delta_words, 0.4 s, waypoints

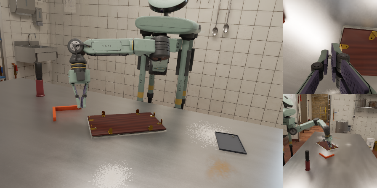R -236 321 849, 14 94 -30, 91 0 42, 5. Base. Camera 403, 2 29 96, 100 -8 0

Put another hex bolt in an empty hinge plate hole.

R right 19 down 7 near 6 tipaway 10 cw 24 tipright 3 close 5 B500500500
